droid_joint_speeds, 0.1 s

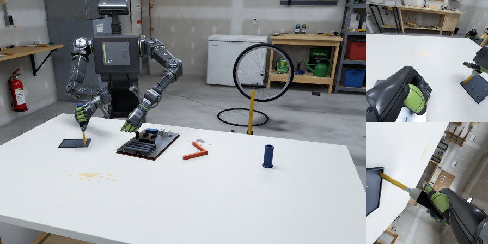R joints 46 4 -55 69 -37 -83 -1, 639 -155 910, 30 -92 -27, 94 32 -5, 0, tips 65 96 78, 21 30 71, 5 29 61, -11 28 56, -27 37 70. L joints 74 30 -95 58 119 -31 13, 638 96 858, -17 -62 -77, -98 15 10, 0, tips 21 -44 80, 17 -47 124, 6 -44 74, -10 -40 66, -22 -38 60. Torso joints 424. Base. Camera 2139 339 1476, -93 4 -36, 4 100 0

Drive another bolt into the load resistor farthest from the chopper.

[0.02, -0.01, -0.01, 0.00, 0.02, 0.06, -0.04, 0.99, 0.000, 0.000, 0.000, 0.000, 0.000, 0.000, 0.000, 0.000, 0.000, 0.000, 0.000, 0.000, 0.000, 0.000, 0.000, 0.00, 0.00, 0.00, 0.01, 0.00, 0.00, 0.00, 1.00, 0.000, 0.000, 0.000, 0.000, 0.000, 0.000, 0.000, 0.000, 0.000, 0.000, 0.000, 0.000, 0.000, 0.000, 0.000, 0.000, 0.000, 0.000, 0.00]
